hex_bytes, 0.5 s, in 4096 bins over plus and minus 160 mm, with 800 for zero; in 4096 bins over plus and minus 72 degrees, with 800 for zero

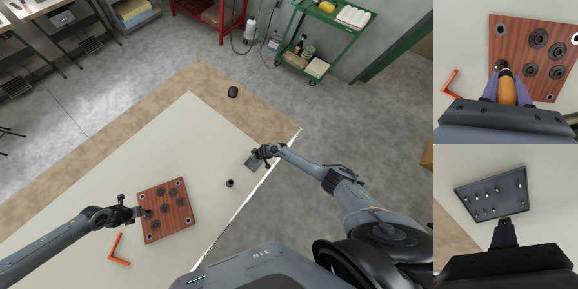R 245 968 283, -14 98 15, -74 0 -67, 3. L -424 872 -61, 0 100 1, 96 0 28, 31. Base. Camera 1025, 0 93 36, 100 0 0

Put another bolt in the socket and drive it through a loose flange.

7F08507EB7FC7DE788FFD7FD8027C0800800800FF2800800800
